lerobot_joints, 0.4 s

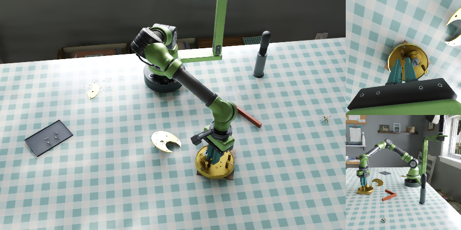R joints 22 53 61 92 -79 80 -92, 459 118 825, 6 -10 -99, -84 -54 0, 13. Camera 1229 -98 1974, -64 7 -76, 11 99 0
{"j1.pos": 21.9, "j2.pos": 52.7, "j3.pos": 60.6, "j4.pos": 92.1, "j5.pos": -79.3, "j6.pos": 80.1, "j7.pos": -91.8, "grip.pos": 14}

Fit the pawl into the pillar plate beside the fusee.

{"j1.pos": 22.1, "j2.pos": 50.3, "j3.pos": 61.5, "j4.pos": 91.4, "j5.pos": -77.6, "j6.pos": 82.3, "j7.pos": -93.7, "grip.pos": 13}
